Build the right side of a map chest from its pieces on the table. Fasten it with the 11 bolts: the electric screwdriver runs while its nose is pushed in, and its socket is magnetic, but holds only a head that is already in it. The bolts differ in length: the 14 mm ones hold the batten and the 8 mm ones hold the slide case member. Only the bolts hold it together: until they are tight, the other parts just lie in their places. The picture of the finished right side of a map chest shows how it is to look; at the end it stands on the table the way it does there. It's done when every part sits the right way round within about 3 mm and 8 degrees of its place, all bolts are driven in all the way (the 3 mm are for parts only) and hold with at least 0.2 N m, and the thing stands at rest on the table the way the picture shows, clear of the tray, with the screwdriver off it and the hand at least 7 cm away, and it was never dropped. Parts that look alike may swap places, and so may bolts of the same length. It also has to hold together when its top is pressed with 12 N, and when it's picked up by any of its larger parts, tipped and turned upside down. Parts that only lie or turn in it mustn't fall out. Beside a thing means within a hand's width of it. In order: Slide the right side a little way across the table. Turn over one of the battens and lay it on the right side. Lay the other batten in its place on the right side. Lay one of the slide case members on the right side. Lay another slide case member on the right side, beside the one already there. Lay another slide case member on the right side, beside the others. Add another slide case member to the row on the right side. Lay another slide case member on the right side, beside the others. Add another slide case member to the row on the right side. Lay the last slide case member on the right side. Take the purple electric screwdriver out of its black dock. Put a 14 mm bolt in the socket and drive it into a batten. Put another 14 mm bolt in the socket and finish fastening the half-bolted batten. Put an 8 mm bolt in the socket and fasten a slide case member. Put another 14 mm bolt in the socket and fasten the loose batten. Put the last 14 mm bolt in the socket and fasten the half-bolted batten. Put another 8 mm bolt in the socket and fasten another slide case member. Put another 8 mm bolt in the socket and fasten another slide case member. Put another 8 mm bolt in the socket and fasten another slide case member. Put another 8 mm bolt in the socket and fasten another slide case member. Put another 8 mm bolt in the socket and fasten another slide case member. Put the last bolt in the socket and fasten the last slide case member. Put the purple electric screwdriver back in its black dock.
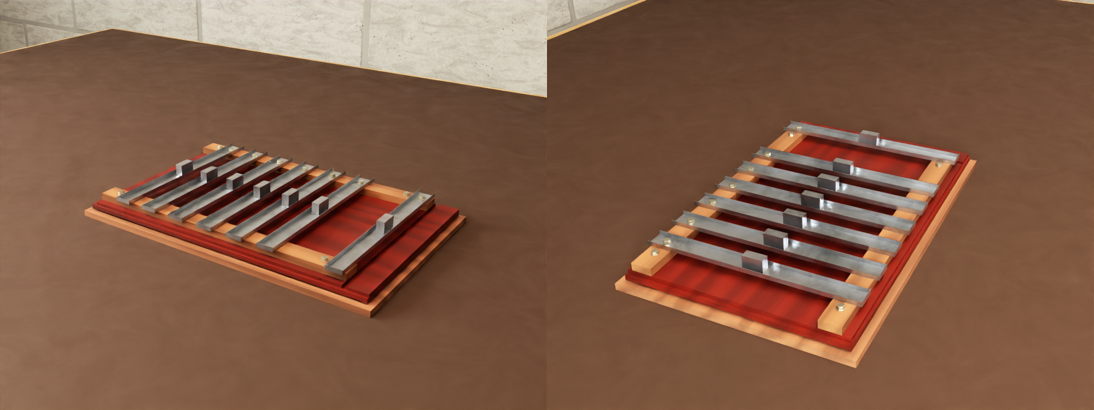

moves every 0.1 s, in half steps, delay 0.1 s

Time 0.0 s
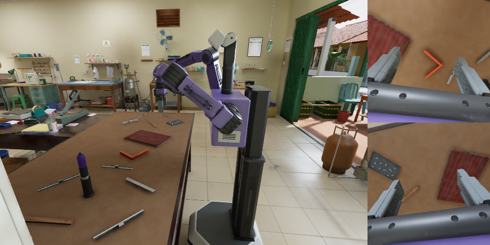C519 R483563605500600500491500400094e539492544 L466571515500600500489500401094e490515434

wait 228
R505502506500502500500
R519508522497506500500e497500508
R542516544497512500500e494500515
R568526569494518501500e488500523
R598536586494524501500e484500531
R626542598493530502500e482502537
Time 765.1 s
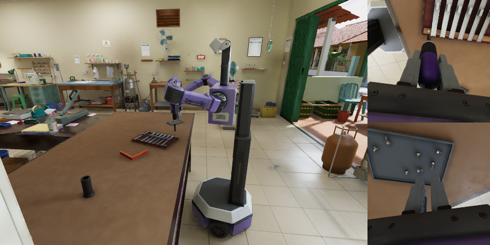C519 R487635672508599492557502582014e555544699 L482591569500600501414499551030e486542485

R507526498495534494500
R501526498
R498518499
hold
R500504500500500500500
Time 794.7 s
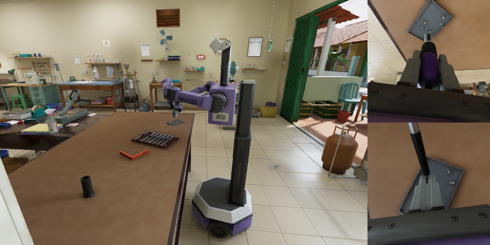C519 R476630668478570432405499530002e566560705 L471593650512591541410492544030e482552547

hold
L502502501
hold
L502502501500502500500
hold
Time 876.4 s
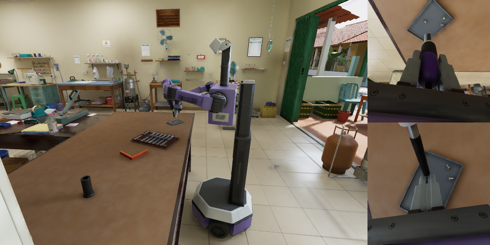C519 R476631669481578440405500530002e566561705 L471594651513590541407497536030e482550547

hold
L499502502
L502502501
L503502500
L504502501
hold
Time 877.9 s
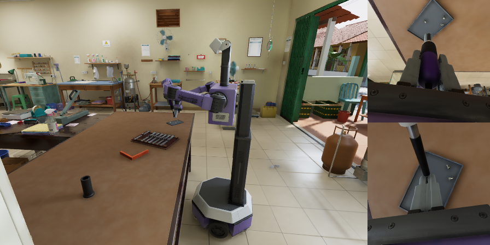C519 R476631669481578440405500530002e566561705 L471594651513590541407497536030e482550547

hold
L499502502
hold
L503502500
hold
hold
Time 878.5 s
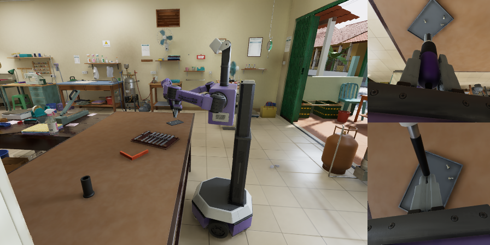C519 R476631669481578440405500530002e566561705 L471594651513590541407497536030e482550547

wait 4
L500500500502500501500
L502500501504512505500
L502500501506526512500
L502500501507538518500
L502502501507542520500
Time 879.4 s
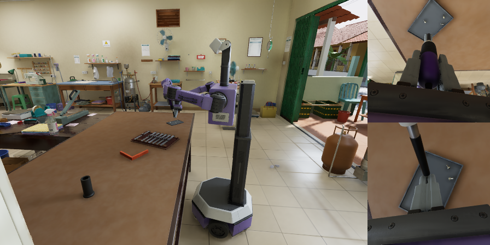C519 R476631669481577440405500530002e566561705 L471594651513590541409494541030e482550547

L502502501506532515500
hold
hold
L500498500502502501500
hold
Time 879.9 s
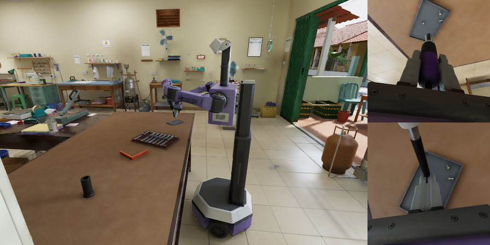C519 R476631669481577440405500530001e566561705 L471594651513590541420485558030e482551547

hold
hold
hold
hold
hold
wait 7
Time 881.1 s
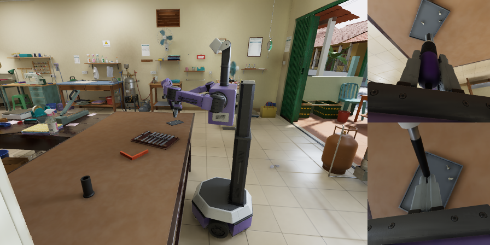C519 R476630669481577439405500530001e566561705 L471594651513590541420485559030e482551547

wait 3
R501500498499500502514
R501500498499500502511
L502500501
R500500500
hold
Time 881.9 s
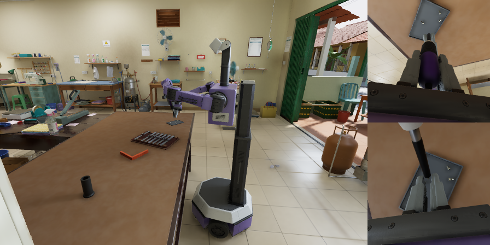C519 R476630669480577439405499530012e566561705 L471594651513590541420484559030e482551547

R500500500 L500494497
R502500501 L498490493
R500500493 L495482484
R497500478 L492476474498500499500e493494480
R490498447500502500500 L487474450496498502500
R482496418 L481480426493498502500
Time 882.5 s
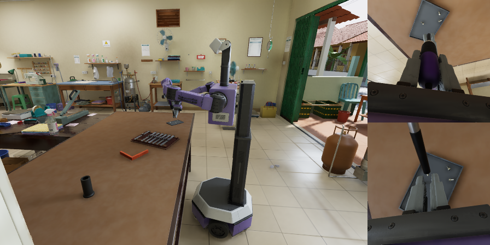C519 R475631668480577439405499530012e566561705 L470592649513590541420484558030e481550545

R477494395497504500500 L474486398489498504500e477484418
R476492379496504502488 L472492378488498503500
R475492373496506502500 L467496367485496504500
R475490373 L468500363485496504500e488488396
R473490374496506502500 L467502362482496504500
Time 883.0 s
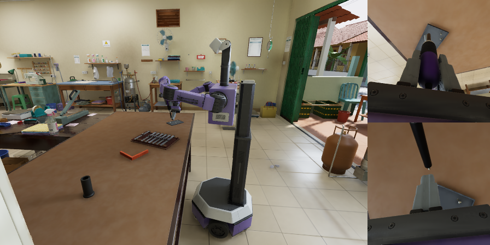C519 R471630647479576438405500532000e559561703 L465590629509593535420486558030e477547528

R470490374 L465504361484496505500
R471492373496506502500 L465504361484496505500e508494400
R471490373 L468504360485496504500
R474490372498506503500 L469502359483496502500
R473490374498504503500 L468502360483496502500e522500408
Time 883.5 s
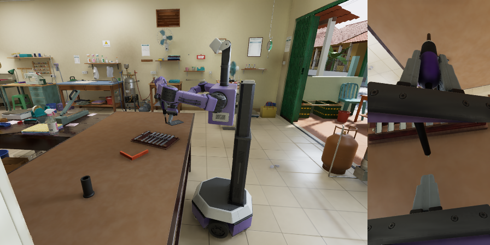C519 R465628620476574438407500536000e546560696 L458591600505597524418490557030e478545506

R473494374496506502500 L465504361482496504500
R471496375496506502500 L464506362482496504500
R470496377496506502500 L467508362482496504500e533508420
R470496377 L469508361483496502500
R471496375498504503500 L473510369485494504500
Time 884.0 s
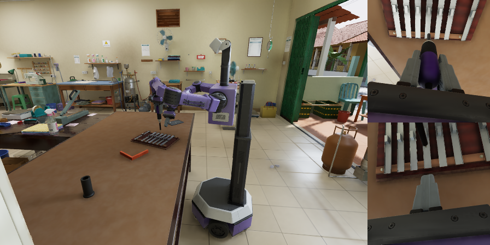C519 R460627594474573437408500539000e530558683 L451592571502599512417495555030e484545488

R473498374498506503500 L476512379486494502500
R476500379496506502500e448488403 L481518403488496503500
R479502392496506502500 L487526428490498500500
R484510415 L493528457
R486518439 L497526480
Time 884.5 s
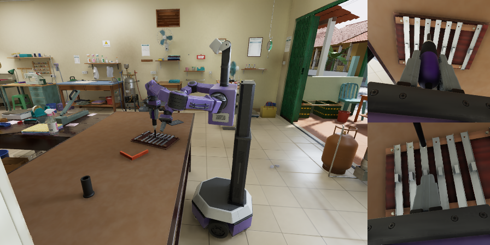C519 R454627568471571436409500541000e518556663 L447595547500600503415498553030e491548475

R490524467 L499518494
R494522485 L502510501
R497516498
hold
hold
